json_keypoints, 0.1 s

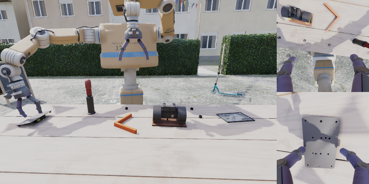R 362 -565 44, 6 25 -97, -24 -94 -26, 83, tips 0 -50 146, 0 49 146. L 347 -3 320, 0 0 -100, 0 -100 0, 126, tips 0 75 146, 0 -74 147. Base. Camera 1156 -86 366, -95 12 -28, 13 99 -2
{"right": {"points": [355.0, -595.7, 160.0, 373.9, -517.4, 57.3, 349.5, -613.5, 30.8], "thumb": [0.0, -49.9, 146.0], "index": [0.0, 49.3, 146.5]}, "left": {"points": [347.1, -3.7, 439.8, 347.1, -76.5, 319.6, 347.1, 69.6, 319.9], "thumb": [0.0, 74.6, 146.0], "index": [0.0, -74.1, 146.5]}, "base": [0.0, 0.0, 0.000]}

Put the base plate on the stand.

{"right": {"points": [354.1, -596.2, 157.7, 373.7, -518.0, 54.9, 349.3, -614.6, 28.5], "thumb": [0.0, -50.5, 145.9], "index": [0.0, 49.5, 146.4]}, "left": {"points": [346.9, -3.4, 439.7, 346.9, -76.3, 319.6, 346.9, 69.8, 319.8]}}
